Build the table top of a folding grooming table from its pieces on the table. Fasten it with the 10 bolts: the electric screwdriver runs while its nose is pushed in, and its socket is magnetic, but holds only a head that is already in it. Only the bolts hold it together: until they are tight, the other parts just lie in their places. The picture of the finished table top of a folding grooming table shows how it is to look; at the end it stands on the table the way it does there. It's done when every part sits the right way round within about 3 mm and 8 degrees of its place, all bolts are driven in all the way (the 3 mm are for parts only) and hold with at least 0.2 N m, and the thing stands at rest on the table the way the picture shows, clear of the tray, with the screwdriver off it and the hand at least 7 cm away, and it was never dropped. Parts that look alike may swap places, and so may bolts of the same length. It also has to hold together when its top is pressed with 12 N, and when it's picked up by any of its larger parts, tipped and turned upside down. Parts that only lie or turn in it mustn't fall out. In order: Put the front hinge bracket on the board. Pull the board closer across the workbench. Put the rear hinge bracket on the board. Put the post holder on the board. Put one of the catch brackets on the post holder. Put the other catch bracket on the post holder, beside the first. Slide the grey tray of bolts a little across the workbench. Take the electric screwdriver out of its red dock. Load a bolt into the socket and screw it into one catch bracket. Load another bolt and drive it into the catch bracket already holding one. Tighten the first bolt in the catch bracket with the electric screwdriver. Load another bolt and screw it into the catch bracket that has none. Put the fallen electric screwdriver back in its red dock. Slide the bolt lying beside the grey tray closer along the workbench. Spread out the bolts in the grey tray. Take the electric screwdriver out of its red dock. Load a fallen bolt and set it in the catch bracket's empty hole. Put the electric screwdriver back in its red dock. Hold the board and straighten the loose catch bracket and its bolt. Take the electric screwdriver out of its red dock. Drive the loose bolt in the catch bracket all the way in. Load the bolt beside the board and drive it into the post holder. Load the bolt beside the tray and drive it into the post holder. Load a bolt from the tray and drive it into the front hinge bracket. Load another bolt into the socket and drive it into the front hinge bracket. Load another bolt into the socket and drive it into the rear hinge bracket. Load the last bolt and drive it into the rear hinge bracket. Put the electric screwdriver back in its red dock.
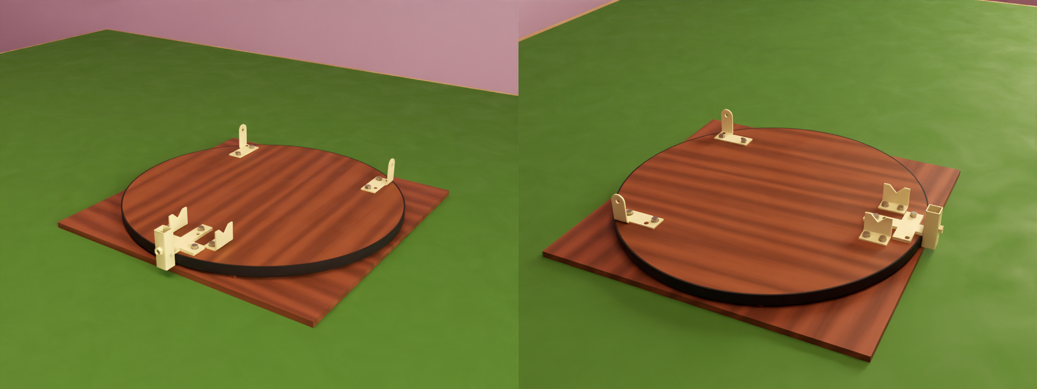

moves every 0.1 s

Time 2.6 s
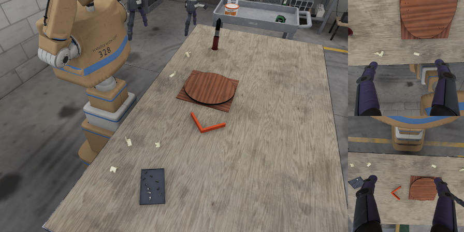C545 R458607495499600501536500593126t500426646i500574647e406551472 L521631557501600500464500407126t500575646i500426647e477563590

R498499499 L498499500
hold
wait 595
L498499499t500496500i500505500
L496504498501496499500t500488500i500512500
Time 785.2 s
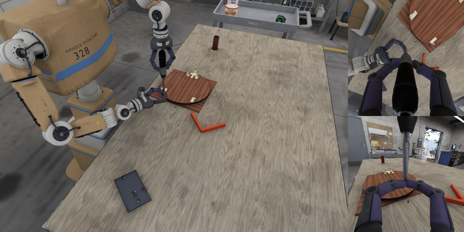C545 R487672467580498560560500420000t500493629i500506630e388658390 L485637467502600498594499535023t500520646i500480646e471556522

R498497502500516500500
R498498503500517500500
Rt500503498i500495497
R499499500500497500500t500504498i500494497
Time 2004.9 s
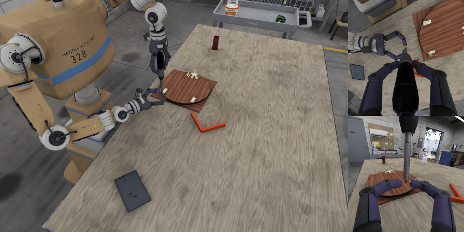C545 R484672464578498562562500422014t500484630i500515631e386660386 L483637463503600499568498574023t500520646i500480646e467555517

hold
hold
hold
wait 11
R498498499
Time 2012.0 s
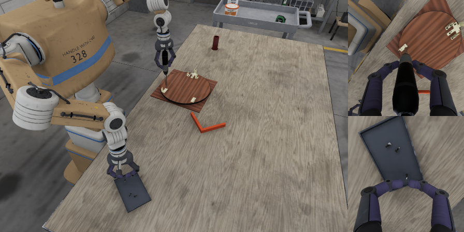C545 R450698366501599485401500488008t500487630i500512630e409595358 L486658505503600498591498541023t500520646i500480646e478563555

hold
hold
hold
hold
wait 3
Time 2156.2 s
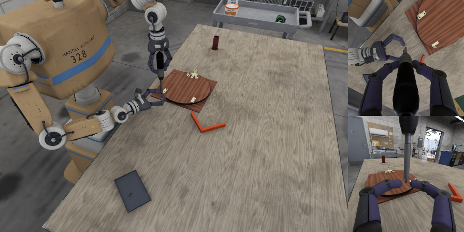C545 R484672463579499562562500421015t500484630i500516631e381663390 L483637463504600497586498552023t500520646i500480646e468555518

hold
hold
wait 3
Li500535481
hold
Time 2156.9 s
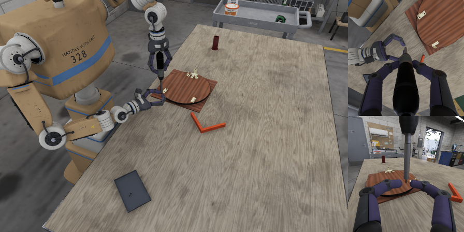C545 R484672463579499562562500421015t500484630i500516631e381663390 L483637463504600497586498552023t500520646i500480646e468555518

hold
hold
hold
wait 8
R499499500
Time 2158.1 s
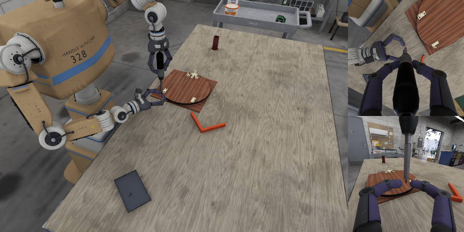C545 R484672463579499562562500421015t500484630i500516631e381663390 L483637463504600497586498552023t500520646i500480646e468555518

R496499497
R491499494 L500498501
R487499488499500501500e491496485 L503500502500501500500
R484500480497500502500t500503500i500497500 L507503505
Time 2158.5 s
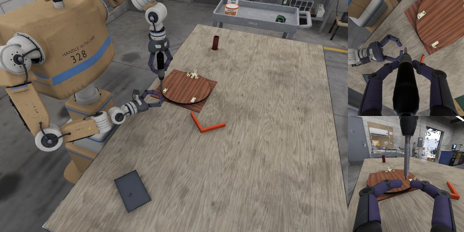C545 R481672460579500562562500421015t500484630i500516631e378663387 L484637463503600497586498551023t500520646i500480646e468555518

R483502471494499504500t500503499i500497498 L516508510500501500500
R483505464491499507500t500505497i500492496 L524513516500502500500
R486506458489499510500t500507496i500489494 L532516519500503500500e510509508
R488507455487498511500i500490495 L537517520500504499500
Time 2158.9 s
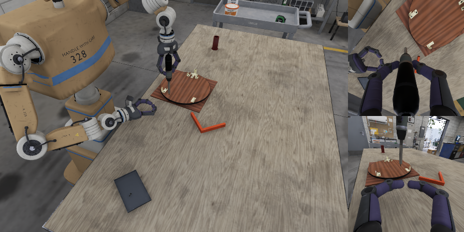C545 R474675444577516561563496422002t500489627i500509627e372656373 L494643469503600497587499549023t500520646i500480646e472559522

R489508453485497511500t500504499i500494498 L539517521500504499500
R491507452485497512500t500495504i500507505 L539518522500504500500
R491507451485497512500 L540518522500504499500e512523501
R490508451485497513500 L539517521500503499500e512528498
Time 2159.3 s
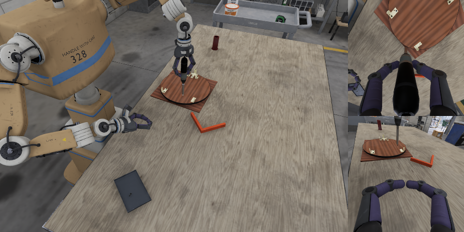C545 R470680423570542558567490426004t500488629i500510629e371642358 L512652478503600497590499543023t500520646i500480646e477566524

R490508451485496513500 L534514519500502499500
R492508452485496513500e513470483 L528510517500502499500e506522493
R491507451485496513500 L518507512500502499500
R490507451486495514500 L509504507
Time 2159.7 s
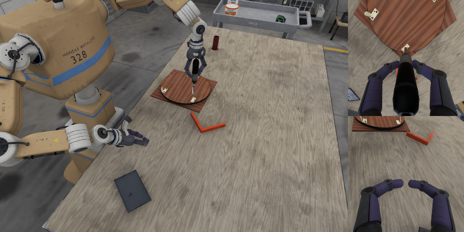C545 R466684404559563550572487432009t500487630i500512631e374630350 L524658485502600497591499540023t500520646i500480646e480575523

R490508453486495514500
R490509453486495514500
R489510453486495514500
R490511454486495514500
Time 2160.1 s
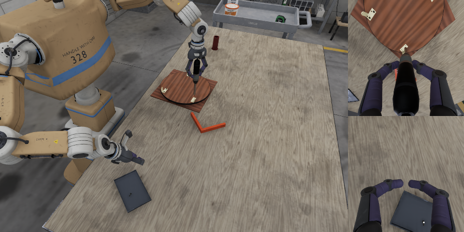C545 R462688382542582539579489440009t500487630i500512631e381622348 L525659486503600498592498540023t500520646i500480646e480576523

R491510453486495515500
R491509455486494515500e536480508
R491508459487494514500e537478510
R493507462488495512500e537480513
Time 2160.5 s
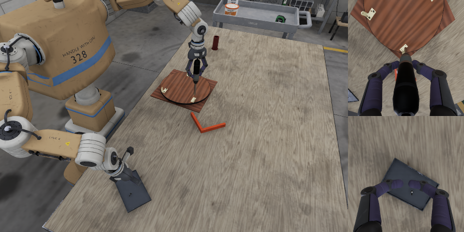C545 R458694361521595524585494448009t500487630i500512631e393614350 L525659485503600498592498540023t500520646i500480646e480575523

R495506471490496509500
R497504480493497507500e526489513
R497502490496499504500
hold
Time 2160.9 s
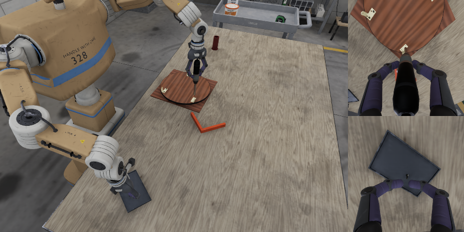C545 R456697348508599514588500453009t500487630i500512631e402610354 L525659486503600498592498540023t500520646i500480646e480576523

hold
hold
hold
hold
R499498502
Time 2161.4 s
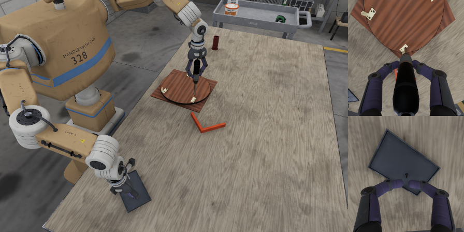C545 R456697348508599513588499452009t500487630i500512631e402610354 L525659486503600498592498540023t500520646i500480646e480576523

hold
hold
hold
hold
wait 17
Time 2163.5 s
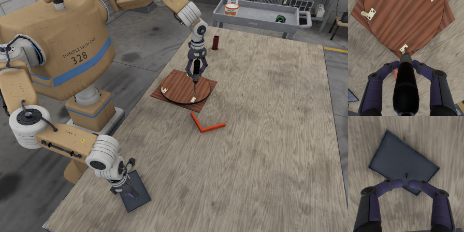C545 R456697348508599513588499452009t500487630i500512631e402609354 L525659486503600498592498540023t500520646i500480646e480576523

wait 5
Lt500477490
hold
hold
hold
hold
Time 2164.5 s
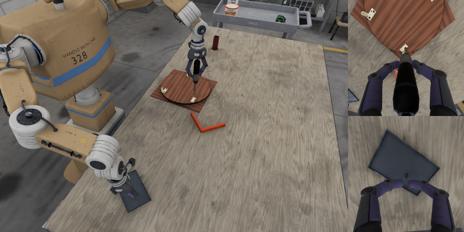C545 R456697348508599513588499452009t500487630i500512631e402609354 L525659486503600498592498540023t500520646i500480646e480576523

hold
hold
hold
hold
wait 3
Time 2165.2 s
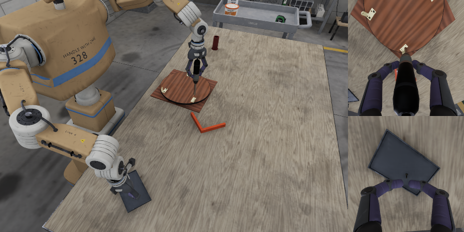C545 R456697348508599513588499452009t500487630i500512631e402609354 L525659486503600498592498540023t500520646i500480646e480576523

hold
hold
hold
hold
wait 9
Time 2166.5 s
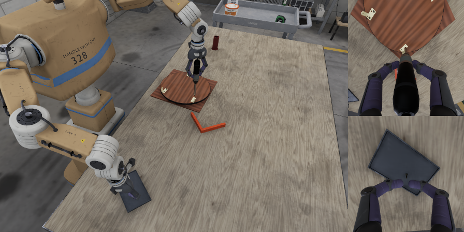C545 R456697348508599513588499452009t500487630i500512631e402609354 L525659486503600498592498540023t500520646i500480646e480576523

hold
hold
hold
hold
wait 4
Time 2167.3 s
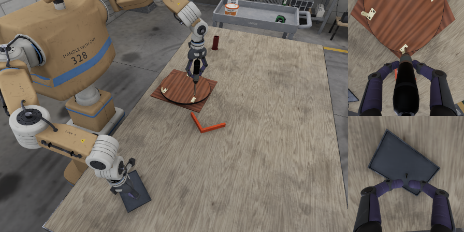C545 R456697348508599513588499452009t500487630i500512631e402609354 L525659486503600498592498540023t500520646i500480646e480576523

hold
hold
hold
hold
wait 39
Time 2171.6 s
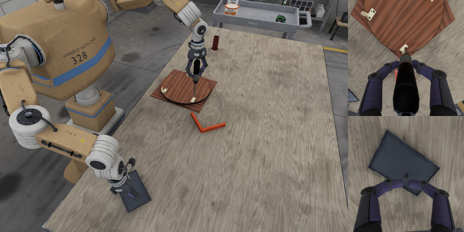C545 R456697348508599513588499452009t500487630i500512631e402609354 L525659486503600498592498540023t500520646i500480646e480576523

hold
L499499502
L498505504
L497512505
L497510505
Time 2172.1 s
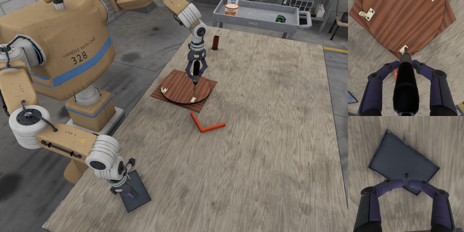C545 R456697348508599513588499452009t500487630i500512631e402609354 L525662486503600498592498540023t500520646i500480646e481577524

L498504503e502510498
L498501502
L498501502
L498500502
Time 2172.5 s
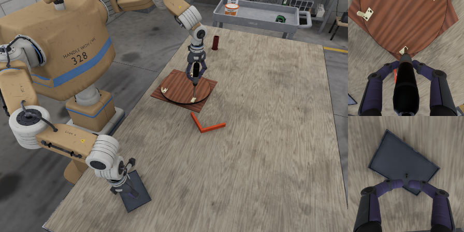C545 R456697348508599513588499452009t500487630i500512631e402610354 L525664487503600498592498540023t500520646i500480646e482580525

hold
hold
hold
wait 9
L498499502
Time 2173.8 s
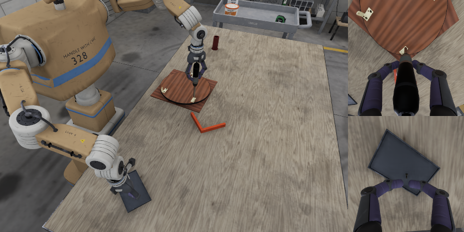C545 R456697348508599513588499452009t500487630i500512631e402610354 L525664487503600498592498540023t500520646i500480646e482580525

hold
L499501502
L499502502
L498503501
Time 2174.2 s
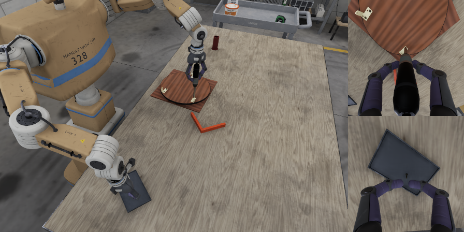C545 R456697348508599513588499452009t500487630i500512631e402610354 L525665487503600497592498540023t500520646i500480646e482580524

L498503502
L498504502
hold
L498503502
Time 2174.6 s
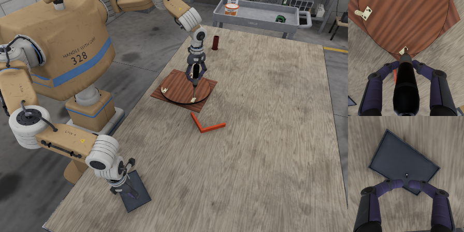C545 R456697348508599513588499452009t500487630i500512631e402610354 L525666487503600497592498540023t500520646i500480646e482581524

L498504502
hold
L498504502
L498505502
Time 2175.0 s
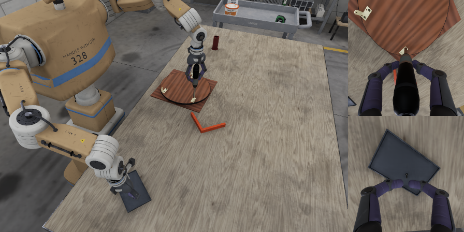C545 R456697348508599513588499452009t500487630i500512631e402610354 L525666486503600497592498540023t500520646i500480646e482581524

hold
Li500535482
L498504503
hold
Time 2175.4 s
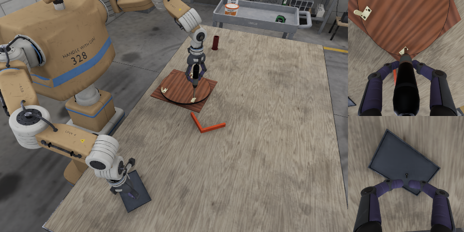C545 R456697348508599513588499452009t500487630i500512631e403610354 L525666487503600497592498540023t500520646i500480646e482581524

L499504503
hold
L498505502
hold
